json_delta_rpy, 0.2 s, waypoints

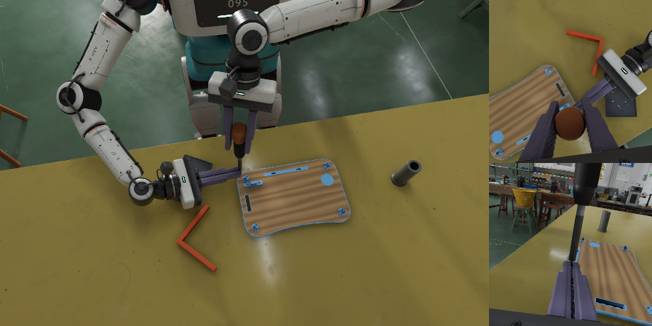R 449 -56 72, -16 96 -23, 99 17 0, 1. L 460 -49 247, 32 -12 -94, -36 -93 0, 35. Base. Camera 806 -93 871, -43 7 -90, 16 99 0

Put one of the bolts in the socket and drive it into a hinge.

{"right": {"position": {"x": -0.3, "y": 0.2, "z": -0.5}, "rotation": {"roll": -0.4, "pitch": -0.5, "yaw": 0.0}, "grip": 0.00}, "left": {"position": {"x": -2.6, "y": -3.6, "z": 0.0}, "rotation": {"roll": 0.0, "pitch": 0.0, "yaw": -17.4}, "grip": 0.19}}
